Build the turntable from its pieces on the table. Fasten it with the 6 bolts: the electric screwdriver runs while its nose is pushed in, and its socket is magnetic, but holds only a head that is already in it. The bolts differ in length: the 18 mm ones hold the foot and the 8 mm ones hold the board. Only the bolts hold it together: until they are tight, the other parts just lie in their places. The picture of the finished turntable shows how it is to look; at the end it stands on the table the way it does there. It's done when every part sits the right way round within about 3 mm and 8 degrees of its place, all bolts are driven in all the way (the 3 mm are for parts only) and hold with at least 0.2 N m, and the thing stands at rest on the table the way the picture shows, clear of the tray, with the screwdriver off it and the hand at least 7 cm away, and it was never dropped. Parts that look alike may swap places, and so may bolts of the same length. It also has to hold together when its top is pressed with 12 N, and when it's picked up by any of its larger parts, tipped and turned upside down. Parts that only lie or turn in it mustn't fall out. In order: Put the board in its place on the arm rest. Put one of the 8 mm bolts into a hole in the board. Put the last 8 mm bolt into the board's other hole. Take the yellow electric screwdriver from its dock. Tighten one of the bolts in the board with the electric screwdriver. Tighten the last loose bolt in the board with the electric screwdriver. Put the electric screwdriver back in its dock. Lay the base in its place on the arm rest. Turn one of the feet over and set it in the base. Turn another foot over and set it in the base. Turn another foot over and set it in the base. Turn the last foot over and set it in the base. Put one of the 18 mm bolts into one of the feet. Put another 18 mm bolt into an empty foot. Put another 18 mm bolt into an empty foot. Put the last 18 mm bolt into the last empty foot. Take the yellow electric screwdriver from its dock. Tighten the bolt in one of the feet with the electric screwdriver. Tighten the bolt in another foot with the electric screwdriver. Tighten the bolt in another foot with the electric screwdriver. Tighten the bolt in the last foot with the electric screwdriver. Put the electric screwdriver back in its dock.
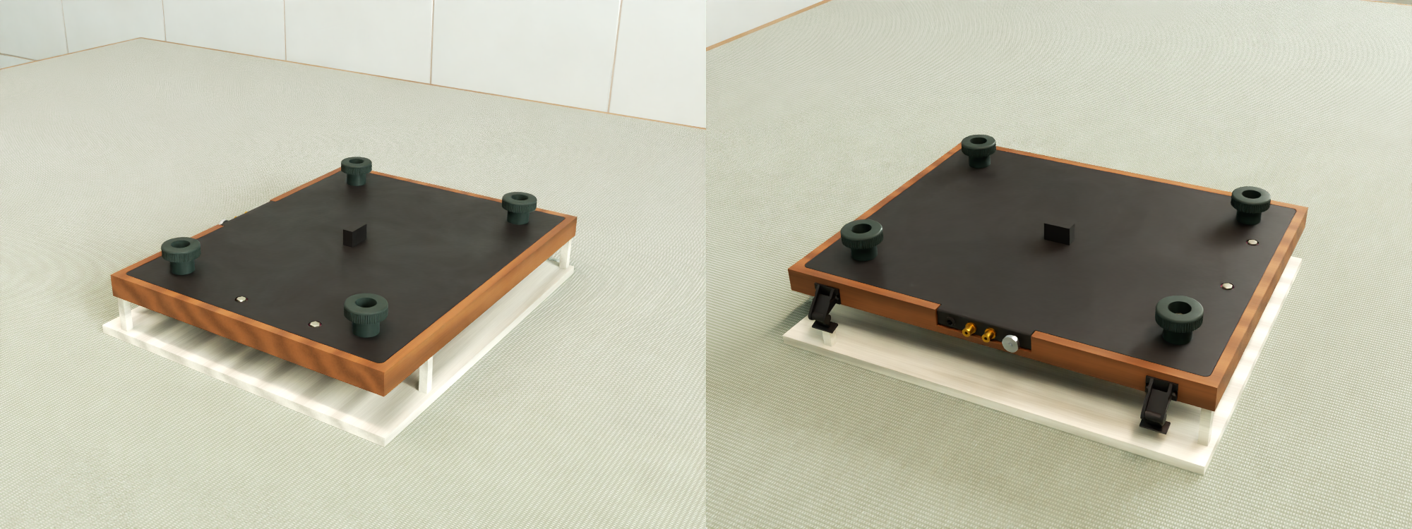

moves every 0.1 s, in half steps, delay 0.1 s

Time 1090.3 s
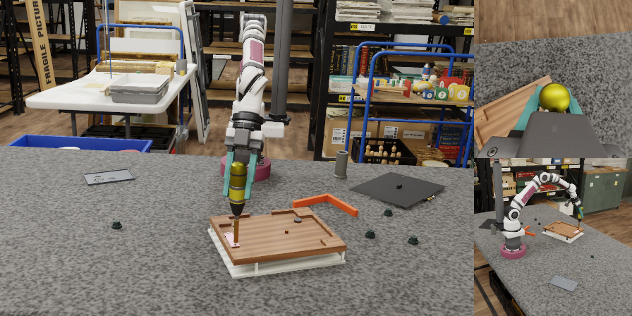C519 R503610499490589457403500523036

R504498500498470499500
R502500501501474498500
R500500500501482498500
hold
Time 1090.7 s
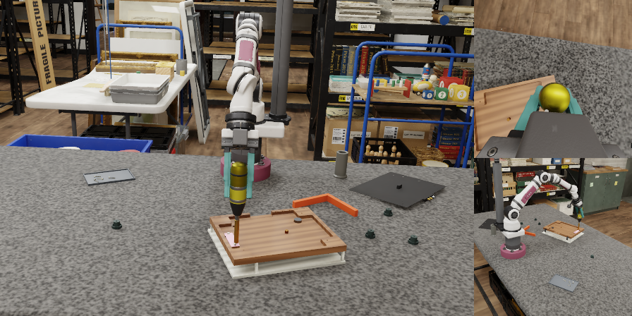C519 R504611498500589455400500500036

hold
hold
hold
hold
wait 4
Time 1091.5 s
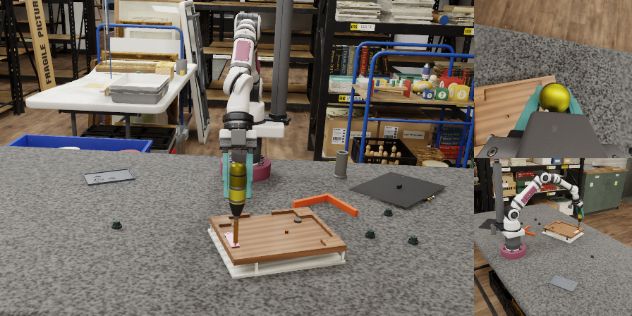C519 R504611498502589455400500497036

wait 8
R502494501
R502488501
R501486496
R502490488
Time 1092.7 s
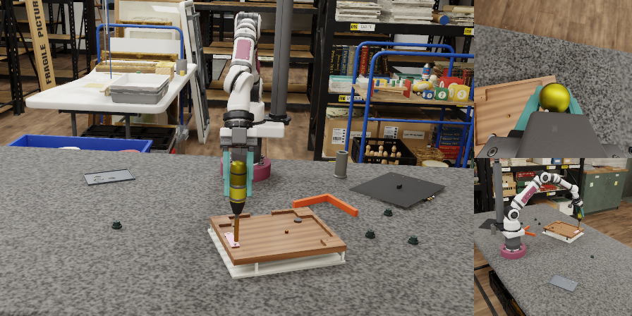C519 R504609498502589455400500497036

R501494485
hold
hold
hold
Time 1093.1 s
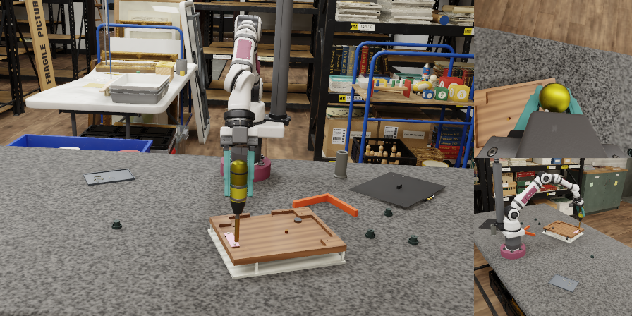C519 R504609496502589455400500497036

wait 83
R496500505499500497500
R491502507500500494500
R488504508500500494500
R491504507500500494500
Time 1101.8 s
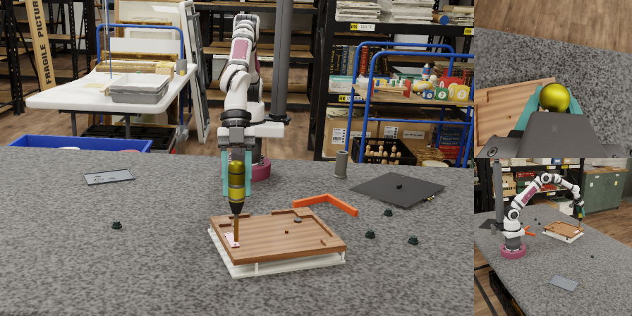C519 R503609497504589455400503497036

R494500504
hold
hold
hold
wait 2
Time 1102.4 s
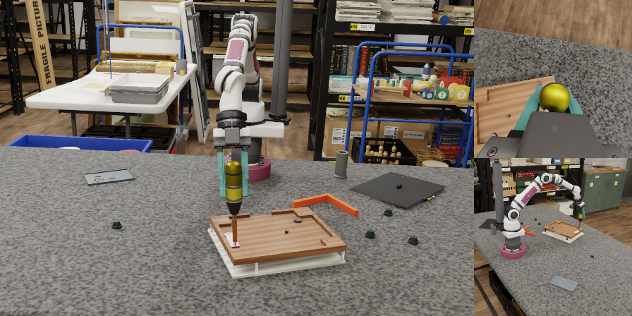C519 R502610498506589455400505497036

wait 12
R500500500
R502502501
hold
R499498502
hold
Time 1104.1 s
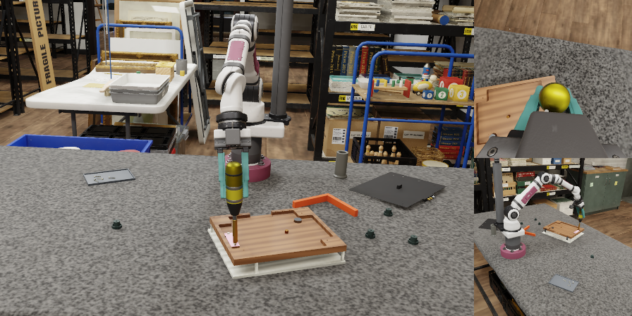C519 R502610498506589455400505497036

R500498500
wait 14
R500500500
hold
R500500500
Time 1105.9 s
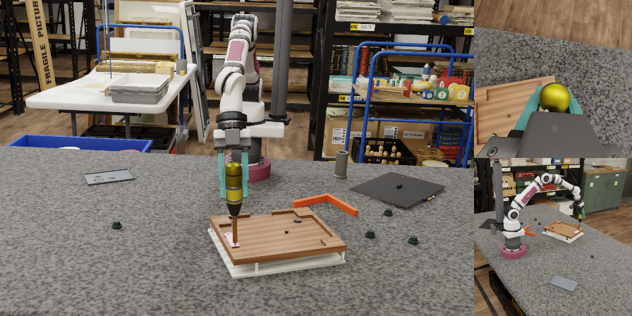C519 R502611498506589455400505497036

R500500500
R500502500
R499502502
hold
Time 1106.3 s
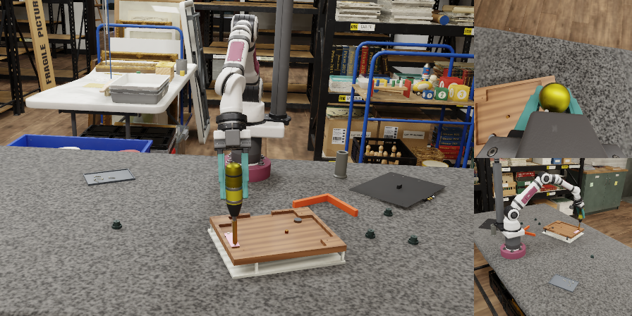C519 R502611498506589455400505497036

R500502500
hold
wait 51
R500504500
R500508500
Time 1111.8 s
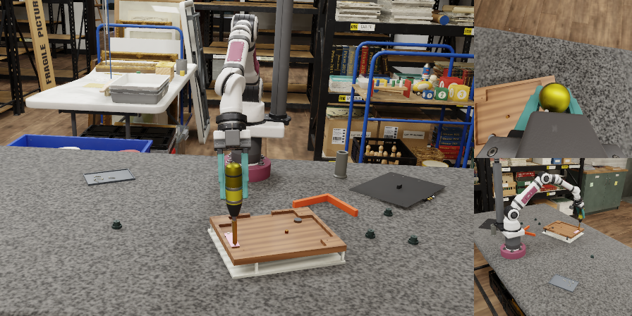C519 R502611498506589455400505497036

R500510500
R500510500
hold
R502508501
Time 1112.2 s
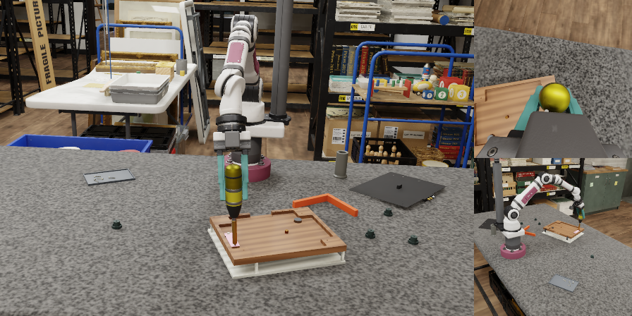C519 R502612498506589455400505497036

hold
hold
hold
hold
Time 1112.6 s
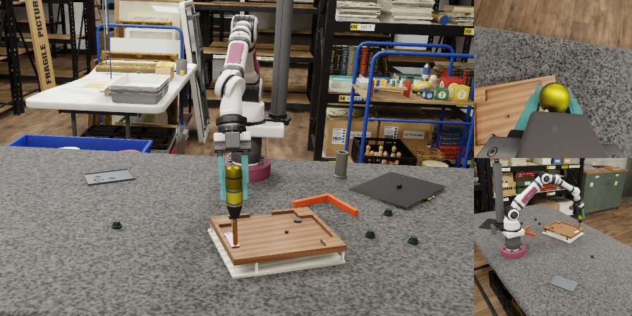C519 R502612498506589455400506497036

R500502500
R500498500
hold
hold
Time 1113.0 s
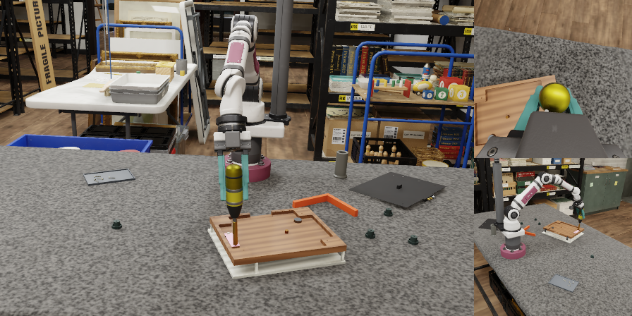C519 R502612498506589455400506497036

hold
hold
hold
hold
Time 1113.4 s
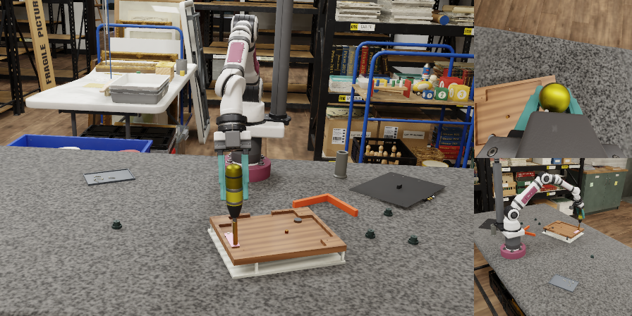C519 R502612498506589455400505497036

hold
hold
hold
hold
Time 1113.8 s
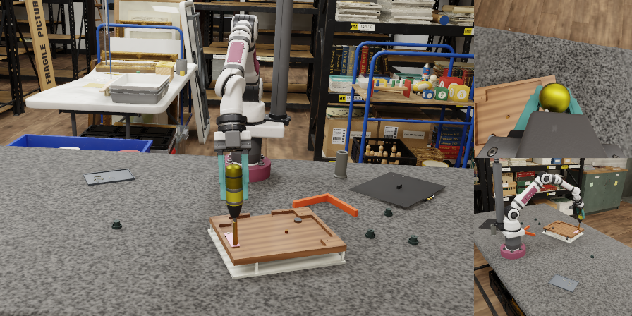C519 R502612498506589455400505497036

hold
hold
hold
hold
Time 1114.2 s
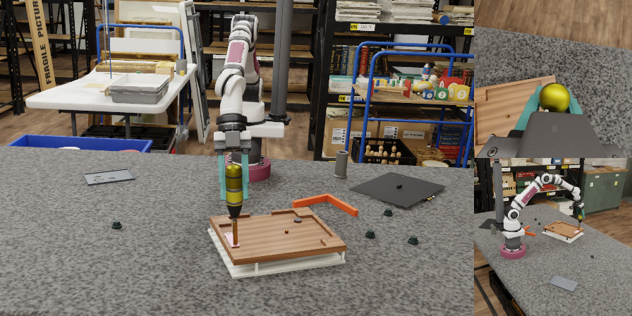C519 R502612498506589455400505497036

hold
hold
hold
hold
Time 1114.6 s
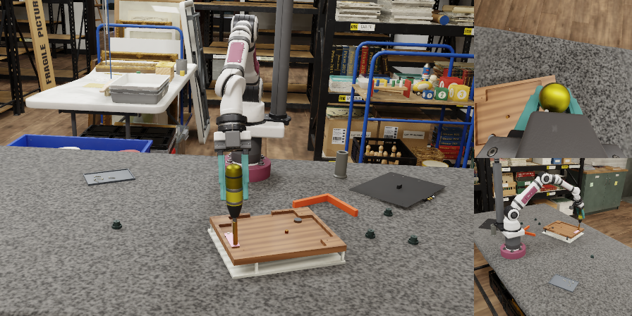C519 R502612498506589455400505497036

hold
hold
hold
hold
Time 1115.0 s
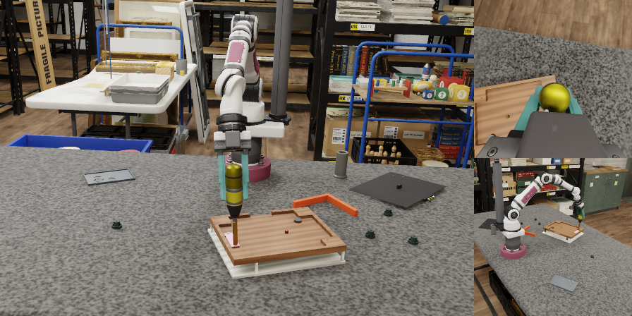C519 R502612498506589455400505497036

hold
hold
hold
hold
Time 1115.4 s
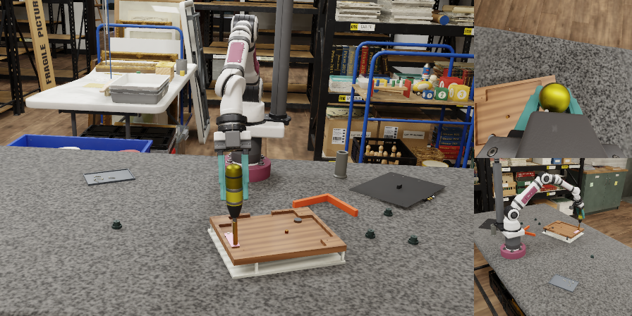C519 R502612498506589455400505497036

hold
hold
hold
hold
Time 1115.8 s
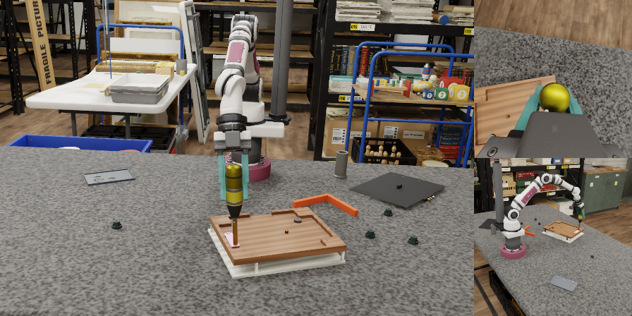C519 R502612498506589455400505497036

hold
hold
hold
hold
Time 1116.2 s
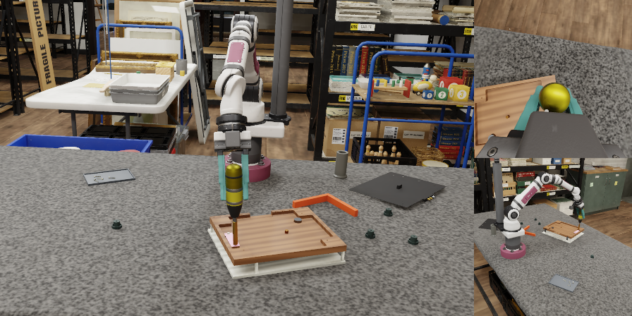C519 R502612498506589455400505497036

hold
hold
hold
hold
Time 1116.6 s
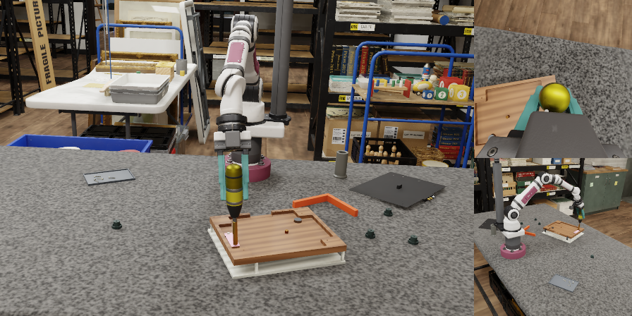C519 R502612498506589455400505497036

hold
hold
hold
hold
